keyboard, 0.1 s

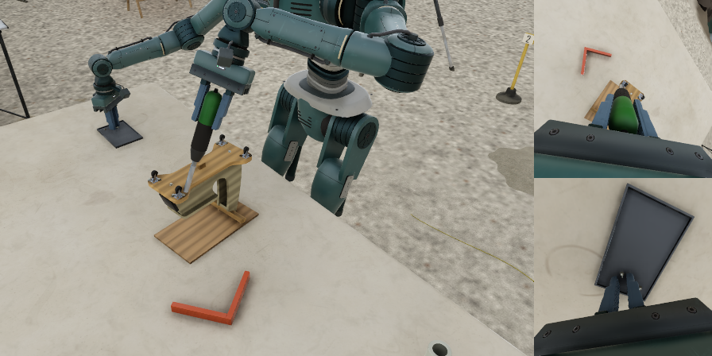R -518 785 1362, 2 100 -1, -27 -1 -96, 14. L -119 448 798, -36 89 -29, -91 -26 33, 34. Base. Camera 800, 0 60 80, 100 0 0

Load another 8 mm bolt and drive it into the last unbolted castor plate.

R> x14 L> x34
